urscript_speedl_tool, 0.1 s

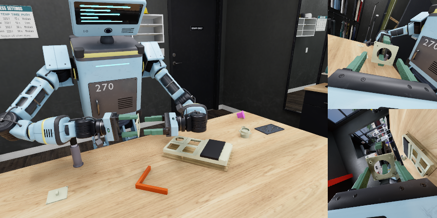R -129 303 730, 100 0 4, -1 98 17, 70. L -84 304 728, -100 0 -4, -4 -18 98, 84. Base. Camera 1294, -2 31 95, 100 5 0

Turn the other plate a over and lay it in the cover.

speedl(in_tool([0.000, 0.000, 0.000, 0.00, 0.00, 0.00]), a=5) # right
rq_move(125) # right
speedl(in_tool([0.003, 0.013, 0.024, 0.00, 0.00, 0.00]), a=5) # left
rq_move(60) # left
set_base([0.000, 0.000, 0.00])
